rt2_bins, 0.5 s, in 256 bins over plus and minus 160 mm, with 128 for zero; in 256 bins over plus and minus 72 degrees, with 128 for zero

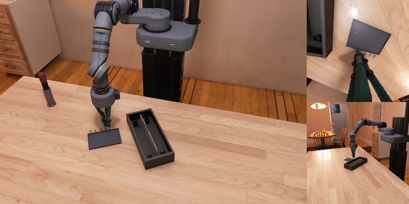R 534 -116 44, 0 -1 -100, 100 3 0, 5. Base. Camera 1294 323 886, -74 -21 -64, -27 96 -1

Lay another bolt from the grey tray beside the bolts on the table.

0 116 131 111 128 128 172 255 128 128 128
